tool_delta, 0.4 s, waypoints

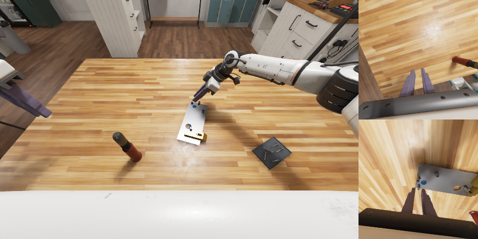R 91 466 471, -45 88 13, -26 0 -97, 20. L -442 300 238, 0 100 0, 99 0 -14, 20. Base. Head 0 55. Camera 532, 0 82 57, 100 0 0

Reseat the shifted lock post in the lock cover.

R531494492495500491500 L500500500 B500500500
